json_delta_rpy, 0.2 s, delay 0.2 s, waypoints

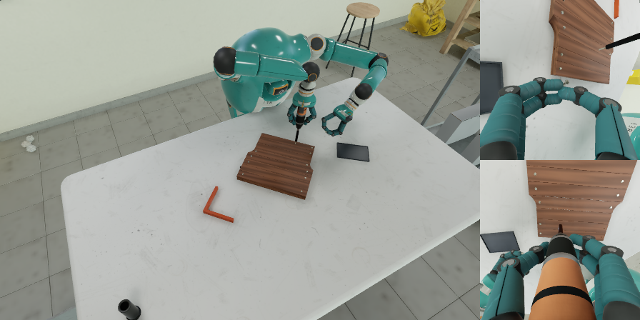R 439 -67 224, 0 0 -100, -64 -76 0, 25, tips 0 -22 145, 12 22 146, -12 19 146. L 456 85 102, 1 -66 -75, -59 -61 52, 0, tips 0 6 128, 12 -4 129, -12 -4 130. Base. Camera 1151 -687 1065, -58 27 -77, 44 90 -1

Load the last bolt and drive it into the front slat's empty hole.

{"right": {"position": {"x": 0.1, "y": 0.1, "z": 0.8}, "rotation": {"roll": 0.1, "pitch": 0.0, "yaw": -0.1}, "grip": 0.08, "thumb": {"thumb_x": 0.0, "thumb_y": 15.1, "thumb_z": -6.0}, "index": {"index_x": 0.0, "index_y": -15.0, "index_z": -5.2}, "middle": {"middle_x": 0.0, "middle_y": -7.0, "middle_z": -2.7}}, "left": {"position": {"x": -19.2, "y": -19.4, "z": 3.7}, "rotation": {"roll": -6.9, "pitch": -1.3, "yaw": -1.6}, "thumb": {"thumb_x": 0.0, "thumb_y": -1.3, "thumb_z": -0.9}, "index": {"index_x": 0.0, "index_y": 0.6, "index_z": -0.2}, "middle": {"middle_x": 0.0, "middle_y": 1.5, "middle_z": -0.8}}, "base": {"forward": -0.3, "left": 0.5, "turn_left": 0.0}}
